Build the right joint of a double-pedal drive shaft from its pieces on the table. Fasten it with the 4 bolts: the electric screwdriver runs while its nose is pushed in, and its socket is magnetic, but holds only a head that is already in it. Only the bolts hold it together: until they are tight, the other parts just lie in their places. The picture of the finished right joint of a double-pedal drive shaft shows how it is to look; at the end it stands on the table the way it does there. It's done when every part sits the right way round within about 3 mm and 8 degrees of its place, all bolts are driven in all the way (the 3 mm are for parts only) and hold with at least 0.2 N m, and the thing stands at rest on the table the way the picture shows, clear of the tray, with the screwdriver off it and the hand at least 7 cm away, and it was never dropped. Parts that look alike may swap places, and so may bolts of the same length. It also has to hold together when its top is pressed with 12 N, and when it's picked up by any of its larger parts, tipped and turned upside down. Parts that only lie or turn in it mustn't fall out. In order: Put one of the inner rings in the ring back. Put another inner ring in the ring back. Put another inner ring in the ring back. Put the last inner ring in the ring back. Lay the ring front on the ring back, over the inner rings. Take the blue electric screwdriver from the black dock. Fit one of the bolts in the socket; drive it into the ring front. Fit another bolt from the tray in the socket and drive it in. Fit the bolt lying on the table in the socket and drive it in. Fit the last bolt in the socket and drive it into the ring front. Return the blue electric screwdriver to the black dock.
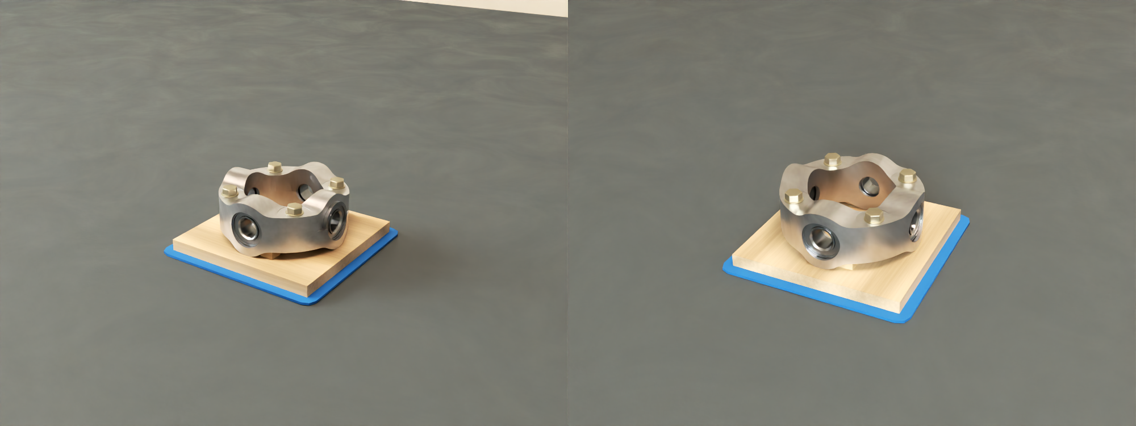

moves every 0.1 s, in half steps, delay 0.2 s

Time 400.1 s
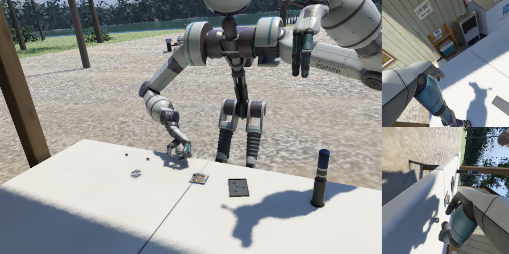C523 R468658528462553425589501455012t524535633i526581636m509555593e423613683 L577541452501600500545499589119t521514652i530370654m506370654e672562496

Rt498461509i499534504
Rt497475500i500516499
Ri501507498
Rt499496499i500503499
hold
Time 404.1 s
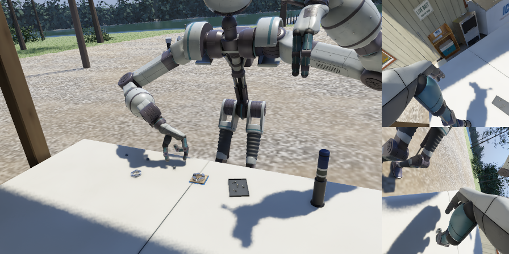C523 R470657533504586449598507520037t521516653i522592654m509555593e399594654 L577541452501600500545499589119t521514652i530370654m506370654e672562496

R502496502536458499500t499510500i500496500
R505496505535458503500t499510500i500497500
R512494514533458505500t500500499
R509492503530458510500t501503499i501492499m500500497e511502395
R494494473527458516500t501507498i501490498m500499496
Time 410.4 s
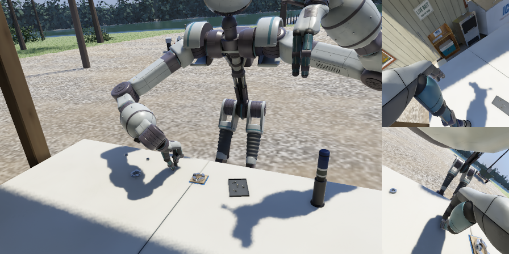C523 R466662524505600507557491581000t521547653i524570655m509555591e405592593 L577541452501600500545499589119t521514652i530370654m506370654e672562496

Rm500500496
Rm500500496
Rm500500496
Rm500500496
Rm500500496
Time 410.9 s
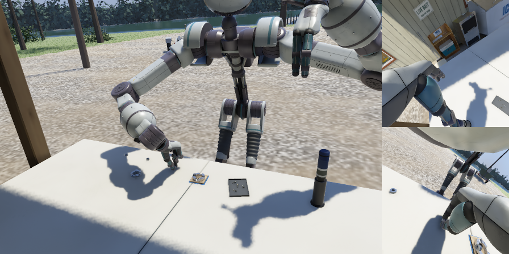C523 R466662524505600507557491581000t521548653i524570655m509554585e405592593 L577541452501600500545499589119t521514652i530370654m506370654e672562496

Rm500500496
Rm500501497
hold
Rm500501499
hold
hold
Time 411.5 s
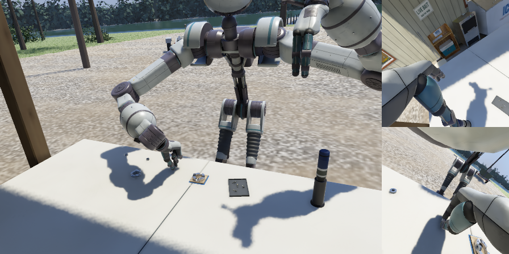C523 R466662524505600507557491581000t521548653i524570655m509556579e405592593 L577541452501600500545499589119t521514652i530370654m506370654e672562496

hold
hold
Rt501508498
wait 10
Rt502509497i501492498
hold
hold
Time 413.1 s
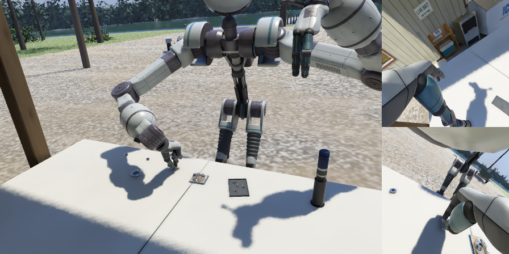C523 R466662524505600507557491581000t521547653i524570655m509556579e405592593 L577541452501600500545499589119t521514652i530370654m506370654e672562496

Rt501508498
hold
hold
R502486500
R506466497500498502500
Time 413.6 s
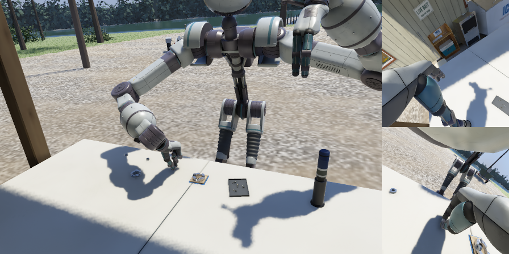C523 R466662524505600507557491581000t521548653i524570655m509556579e405592593 L577541452501600500545499589119t521514652i530370654m506370654e672562496

R522454487
R546454473500496500500
R568464457498496500500e529496439
R581474445498494502500
R583490445500494502500e546498418
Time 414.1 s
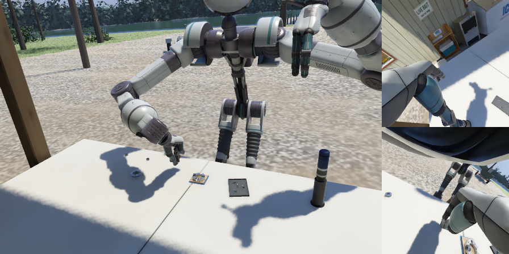C523 R473653520504600506556492583000t521548653i524570655m509556579e408590585 L577541452501600500545499589119t521514652i530370654m506370654e672562496

R582502451500494500500e543484421
R569510459498494500500t502508497
R556516467498494500500e539500452
R537528480
R517528489
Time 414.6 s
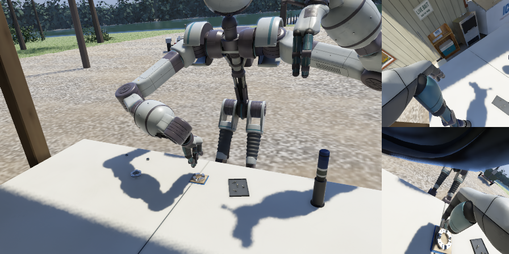C523 R493652507502600506551494586000t522548653i524570655m509556579e421589566 L577541452501600500545499589119t521514652i530370654m506370654e672562496

R502522498
R498508502t501508498
hold
R500500500498500500500
hold
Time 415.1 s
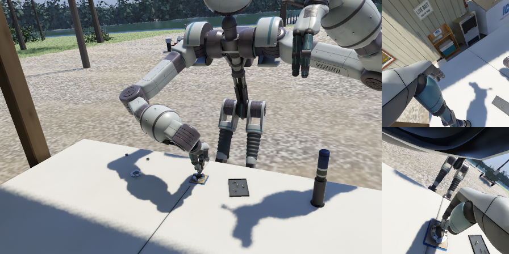C523 R497657505502600506550494586000t522547653i524570655m509556579e423591564 L577541452501600500545499589119t521514652i530370654m506370654e672562496

R500500500
hold
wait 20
Ri501491497
hold
hold
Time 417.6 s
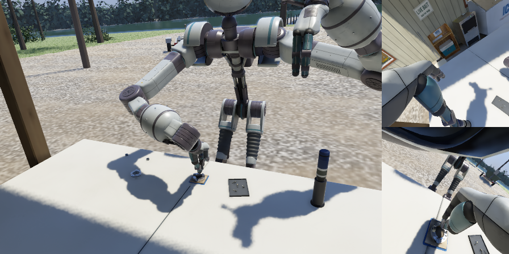C523 R497657505502600505550494586000t522547653i524570655m509556579e423591564 L577541452501600500545499589119t521514652i530370654m506370654e672562496

hold
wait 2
R500502500
R500506498502502500500
R500508498502504500500
R500508498
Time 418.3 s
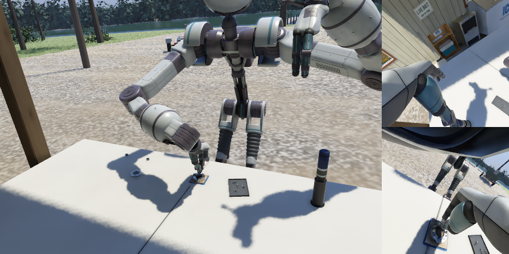C523 R497657505502600505550494586000t522547653i524570655m509556579e423591564 L577541452501600500545499589119t521514652i530370654m506370654e672562496

R498506498
R498504498
R498502498
R497502496
hold
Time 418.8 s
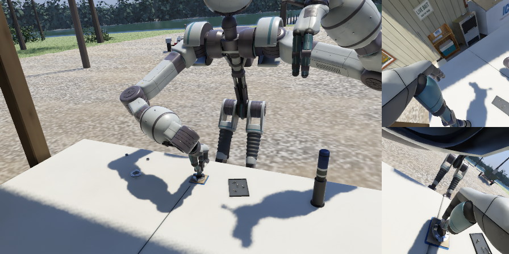C523 R496659504503600506552494585000t522547653i524570655m509556579e423592564 L577541452501600500545499589119t521514652i530370654m506370654e672562496

R497500496
hold
R500502498
hold
R500504500
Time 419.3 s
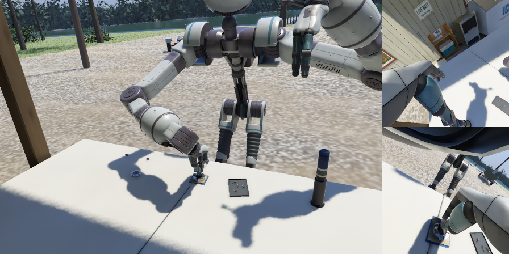C523 R496659503503600506552493585000t522547653i524570655m509556579e423592564 L577541452501600500545499589119t521514652i530370654m506370654e672562496

R500504500
R500504500
hold
hold
hold
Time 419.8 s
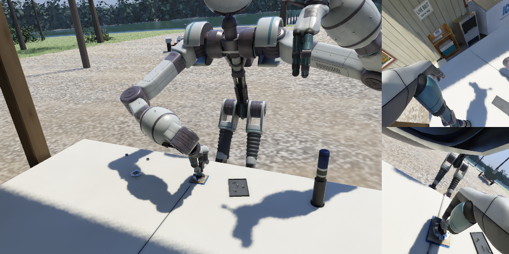C523 R496660504503600506552494585000t521547653i524570655m509556579e424592564 L577541452501600500545499589119t521514652i530370654m506370654e672562496

hold
hold
hold
hold
Rt502508498
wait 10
Rt502507498i501492498
R500502500t501503499i500497499
R500502502t500499500i500500499
R503504504492498503500i500501500
R505506505479496509500
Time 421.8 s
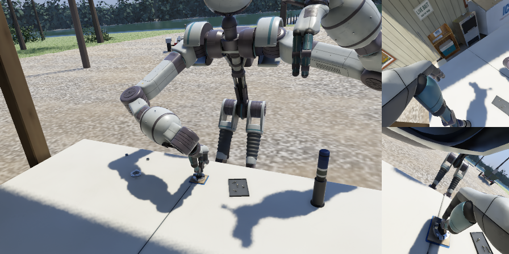C523 R496660504503600506552494585000t521547653i524570655m509556579e424592564 L577541452501600500545499589119t521514652i530370654m506370654e672562496

R503508506479496511500t500499500i500501500
R501508504t500501500i500498500m500499507
R500506498i501495500m499499514
R499506494
R499504496t501503499
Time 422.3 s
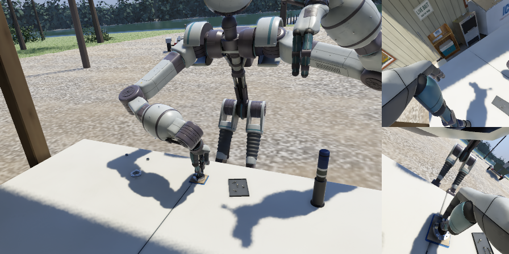C523 R496661504496600495550506587000t520545654i524571655m509555580e421592566 L577541452501600500545499589119t521514652i530370654m506370654e672562496

Rt501504499i501495498m500500501
R500504500t500502499i500498499m500500499
Rt500499500i500501500m500500498
R500504502e498496500
Rt500498500i500502500
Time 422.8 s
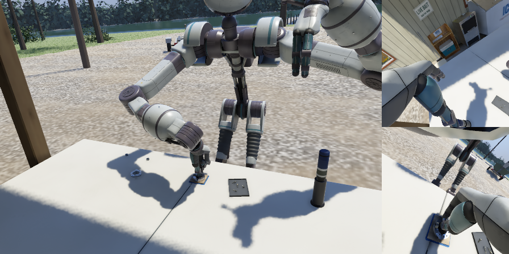C523 R496661504497600495550506587000t521546653i525570656m508554592e422592566 L577541452501600500545499589119t521514652i530370654m506370654e672562496

R500504500
Rt500497500i499504500
Rt501494500i499508500
Rt500489500i498511499m500500501
Rt501487500i499508499m500500502
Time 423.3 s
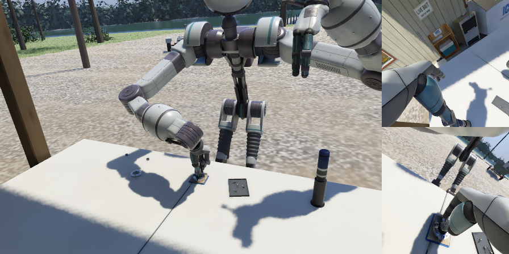C523 R496661504497600495550506587000t521544653i524573656m508554591e421591566 L577541452501600500545499589119t521514652i530370654m506370654e672562496

Rt501488501i500503500
Rt501492500i500499500
hold
hold
Rt500497501
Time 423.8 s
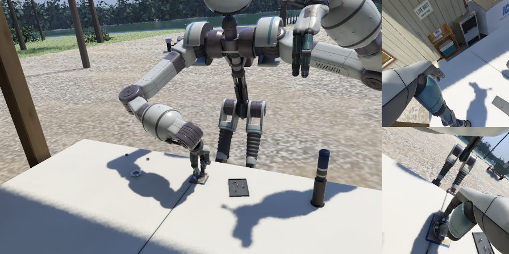C523 R497662504497600495550506587014t522533653i523581655m508554592e421591566 L577541452501600500545499589119t521514652i530370654m506370654e672562496

Rt500498501
Rt500499501
Rt500499501
Rt500499501
Rt500500501
hold
Rt499500501
R500502500
R502488500t499500500
R504468497t499500500
R511456490t500502499
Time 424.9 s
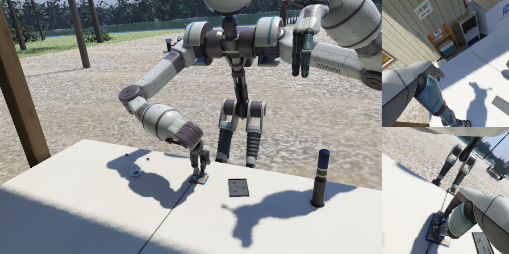C523 R496661504497600495550506587013t521534654i523580655m508554592e421591566 L577541452501600500545499589119t521514652i530370654m506370654e672562496

R520458487
R521472489t500502499
R509488495
hold
hold
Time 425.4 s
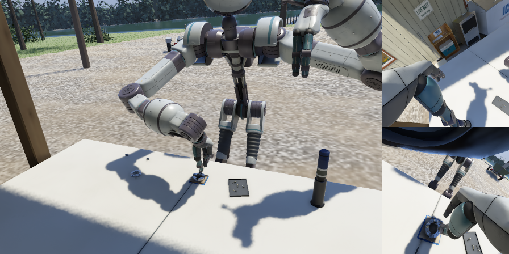C523 R500652502497600495550506587011t521536653i523580655m508554592e423588563 L577541452501600500545499589119t521514652i530370654m506370654e672562496

hold
hold
hold
hold
hold
hold
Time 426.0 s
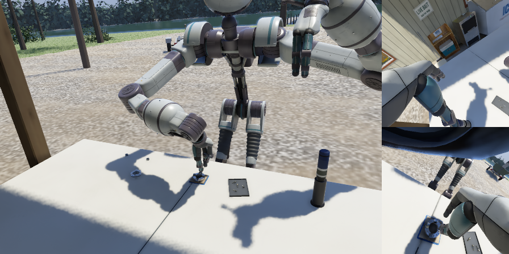C523 R500652502497600495550506587010t521537653i523580655m508554592e423588563 L577541452501600500545499589119t521514652i530370654m506370654e672562496

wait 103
Rt500493502i499509502
Rt499476503i498524502
Rt500462501i498541499
Rt501461498i499535497
Rt501472496i500525496
Rt500485497
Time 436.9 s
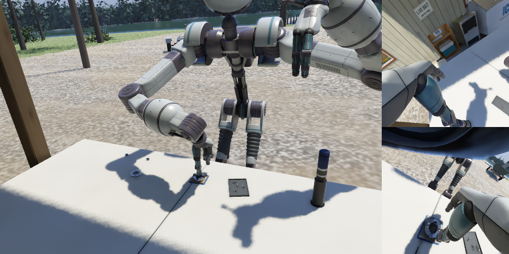C523 R500652502497600495550506587055t521508656i521612656m508554592e423588563 L577541452501600500545499589119t521514652i530370654m506370654e672562496

Ri500505499
hold
hold
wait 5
R490500503500506500500t500507501i500497501
R472498514502516502500t500511501i500493501e473494524
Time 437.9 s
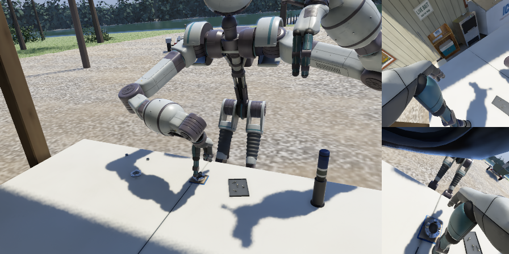C523 R500652502497600495550506587084t521487652i521628653m508554592e423588563 L577541452501600500545499589119t521514652i530370654m506370654e672562496

R452496527504526501500t500513501i500490501
R433492540505536503500t500511500i500490500
R418490549505544505500t500511500i500491500
R411490552507548505500t500511500i500490500e434482597
R411492552509550503500t501509498i500490499
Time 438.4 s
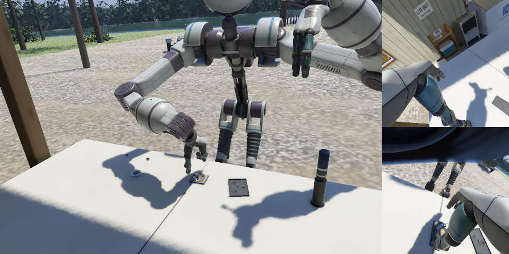C523 R488651508493600499568506573062t521502653i522615655m508554592e411587577 L577541452500600500545499589119t521514652i530370654m506370654e672562496

R410494550508550501500t501510491i500489493
R408498550508550501500t502511484i501490488e449480607
R404498549510552500500t502510483i502490484
R402502549510554500500t502507488i503491487
R404508551510554500500t500507495i502491493e467472606
